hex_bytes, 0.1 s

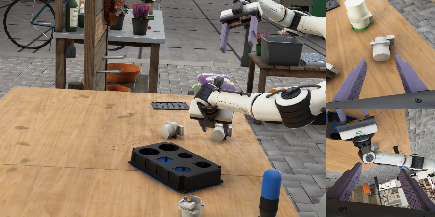R 244 260 1677, -16 55 -82, 86 -34 -39, 80. L 205 545 1699, 21 62 76, 96 0 -27, 61. Base. Camera 1363, 2 27 96, 100 -6 0

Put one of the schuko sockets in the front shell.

80080080080080080060E80080080080080080086D800800800
